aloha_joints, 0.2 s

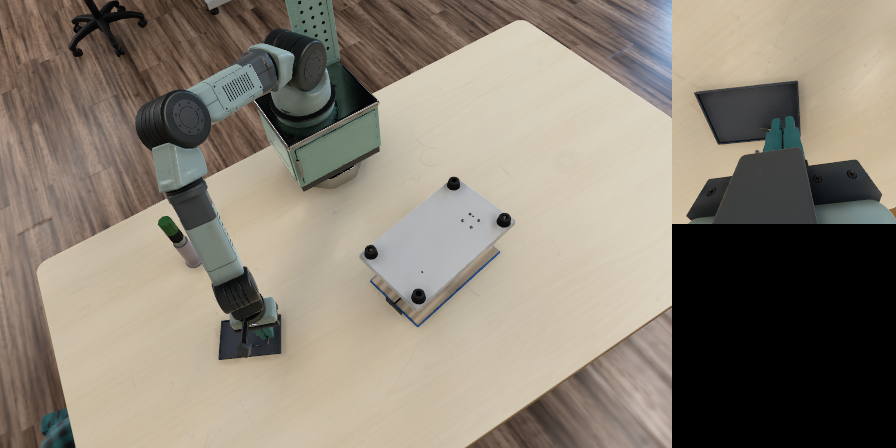R joints 63 65 32 92 -49 38 -165, 387 -378 42, 0 1 -100, 37 93 1, 6. Camera 894 -322 1084, -53 18 -83, 49 86 -13
[1.106, 1.137, 0.551, 1.599, -0.858, 0.672, -2.876, 0.07]

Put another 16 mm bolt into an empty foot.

[1.123, 1.093, 0.612, 1.574, -0.744, 0.804, -2.863, 0.00]
